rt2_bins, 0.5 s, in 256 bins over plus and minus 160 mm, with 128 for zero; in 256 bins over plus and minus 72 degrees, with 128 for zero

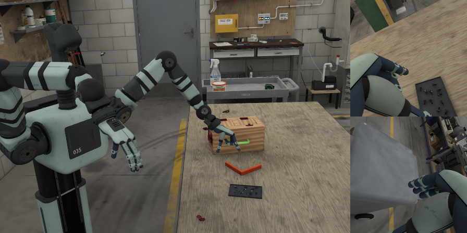R 530 -140 473, 0 0 -100, 100 0 0, 81, tips 13 -10 103, 18 89 104, 3 89 105, -11 90 102. L 422 535 206, 30 -31 -90, -72 -69 0, 58, tips 12 9 103, 13 -85 105, 5 -37 62, -9 -34 55. Base. Camera 1181 -673 892, -62 70 -34, 76 65 -5

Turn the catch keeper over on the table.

0 128 128 128 128 128 128 0 128 128 128 128 128 128 128 128 128 128 128 128 137 78 97 130 130 105 137 128 120 129 128 138 128 128 128 128 128 128 128 128 128 128
